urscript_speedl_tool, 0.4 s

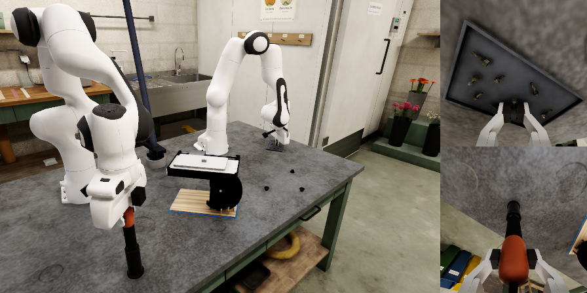R -236 442 548, 0 100 0, 16 0 99, 34. L 369 634 1480, 1 100 0, -25 0 97, 7. Camera 649, 1 41 91, 100 -2 0

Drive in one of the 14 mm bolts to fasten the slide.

speedl(in_tool([0.000, 0.000, 0.000, 0.00, 0.00, 0.00]), a=5) # right
rq_move(178) # right
speedl(in_tool([0.000, 0.000, 0.000, 0.00, 0.00, 0.00]), a=5) # left
rq_move(255) # left
